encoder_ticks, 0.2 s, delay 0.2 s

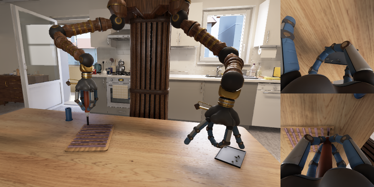R joints 59 78 -125 116 58 -66 -81, 528 -277 129, 5 -2 -100, -85 52 -6, 22, tips 0 -20 179, 21 0 178, 0 22 178, -21 1 178. L joints 64 54 -95 76 63 -73 35, 677 419 55, 4 -15 -99, -94 -33 2, 0, tips 0 7 162, 126 0 172, 0 -8 162, -133 0 168. Torso joints 496. Base. Camera 1362 241 408, -96 -21 -20, -22 98 1
2723,2936,631,3369,2710,1297,1130,22,0,-20,179,21,0,178,0,22,178,-21,1,178,2777,2660,965,2912,2764,1216,2442,0,0,7,162,126,0,172,0,-8,162,-133,0,168,496,0,0,2048

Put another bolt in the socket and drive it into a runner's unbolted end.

2725,2926,621,3357,2701,1309,1125,7,0,10,159,-20,0,147,0,-17,149,18,-1,148,2782,2641,998,2976,2859,1186,2396,0,0,5,161,127,0,171,1,-5,160,-135,0,166,494,0,0,2048
